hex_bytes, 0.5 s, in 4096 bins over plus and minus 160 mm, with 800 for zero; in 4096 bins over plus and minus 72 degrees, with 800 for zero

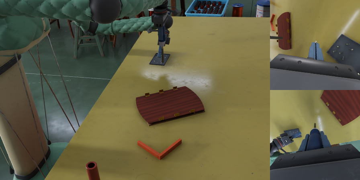R 82 627 1482, 0 100 2, -30 2 -95, 36. L 71 814 1634, -25 76 -60, -2 61 79, 2. Camera 1655, -5 54 84, 100 9 0

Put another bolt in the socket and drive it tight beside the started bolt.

7C07AE8327EB8017DDFFF78B5C096797693D354FF3
